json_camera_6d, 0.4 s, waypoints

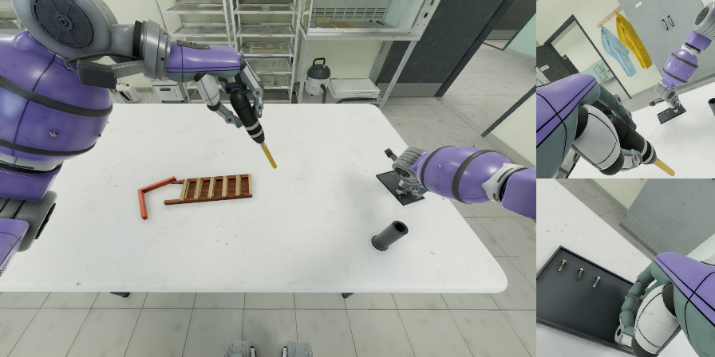R 501 56 658, 3 63 77, 99 -13 7, 0, tips 18 40 106, 20 52 108, 7 45 63, -10 43 56. L -37 -117 324, 40 50 76, -85 52 10, 22, tips 15 -25 124, 24 -62 125, 6 -61 126, -10 -43 56. Base. Head 0 50. Camera 1309, 0 -64 -77
{"right": {"position": [0.501, 0.056, 0.658], "rotation": [-0.141, -0.763, 0.631, 0.990, -0.128, 0.067], "gripper": 0.000, "thumb": [0.018, 0.040, 0.106], "index": [0.020, 0.052, 0.108], "middle": [0.007, 0.045, 0.063], "ring": [-0.010, 0.043, 0.056]}, "left": {"position": [-0.037, -0.117, 0.324], "rotation": [0.350, 0.687, -0.637, -0.847, 0.522, 0.099], "gripper": 0.022, "thumb": [0.015, -0.025, 0.124], "index": [0.024, -0.062, 0.125], "middle": [0.006, -0.061, 0.126], "ring": [-0.010, -0.043, 0.056]}, "base": [0.000, 0.000, 0.000], "head": [0.000, 0.873]}

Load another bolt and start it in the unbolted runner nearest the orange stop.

{"right": {"position": [0.504, 0.063, 0.653], "rotation": [0.170, -0.759, 0.629, 0.985, 0.107, -0.137], "gripper": 0.000, "thumb": [0.018, 0.044, 0.103], "index": [0.020, 0.048, 0.105], "middle": [0.007, 0.045, 0.063], "ring": [-0.010, 0.043, 0.056]}, "left": {"position": [-0.037, -0.118, 0.323], "rotation": [0.349, 0.687, -0.637, -0.847, 0.523, 0.100], "gripper": 0.007, "thumb": [0.016, -0.047, 0.118], "index": [0.022, -0.053, 0.122], "middle": [0.006, -0.050, 0.121], "ring": [-0.010, -0.043, 0.056]}, "base": [0.000, 0.000, 0.000], "head": [0.000, 0.872]}
